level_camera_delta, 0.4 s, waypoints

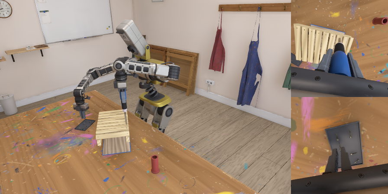R -537 809 1433, 0 100 0, 94 0 -34, 8. L -158 517 1103, 0 100 0, 13 0 -99, 36. Base. Camera 868, -3 42 91, 100 6 0

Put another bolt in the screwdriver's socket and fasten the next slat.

R500500500500500500501 L501505500500500500490 B500500500
